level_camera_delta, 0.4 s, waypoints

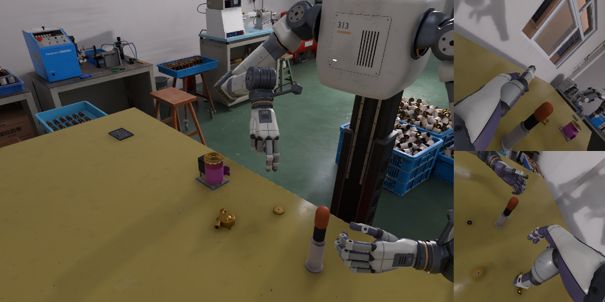R 108 470 767, 0 100 0, 5 0 -100, 85, tips 15 -3 125, 24 97 125, 6 97 125, -10 40 66, -21 39 59. L 263 524 532, -61 13 78, 79 12 60, 0, tips 64 -96 80, 23 -80 105, 5 -84 111, -13 -78 106, -32 -68 91. Base. Camera 712, -1 50 86, 100 2 0

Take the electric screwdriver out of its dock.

R500500500500500500501t500501500i500500500m500500500l500500500 L490509497523489506500t500501500i500500500m501500499r500500499l500500500 B500500500
